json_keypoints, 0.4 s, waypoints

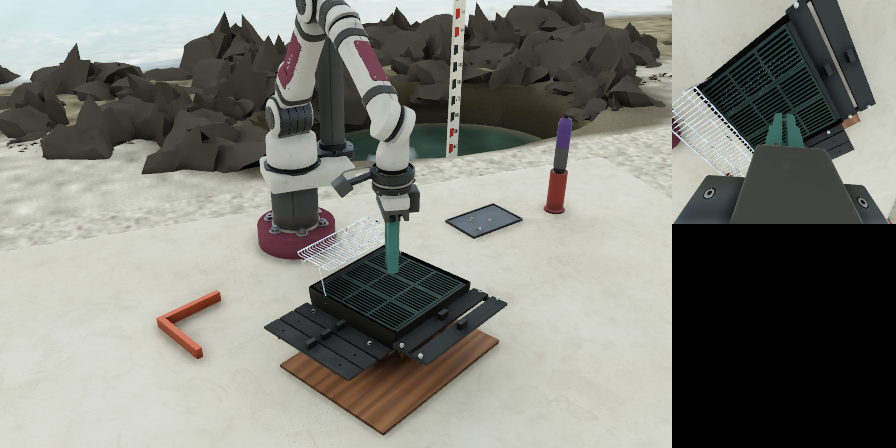R 407 66 160, -1 1 -100, 98 -18 -1, 5. Camera 1349 -300 773, -85 24 -47, 29 96 -3
{"arm": {"points": [407.9, 64.8, 279.9, 394.4, 68.2, 160.1, 418.8, 63.8, 159.8]}}

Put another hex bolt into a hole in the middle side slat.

{"arm": {"points": [467.1, 10.7, 271.8, 455.5, 6.0, 151.9, 478.2, 15.2, 151.8]}}
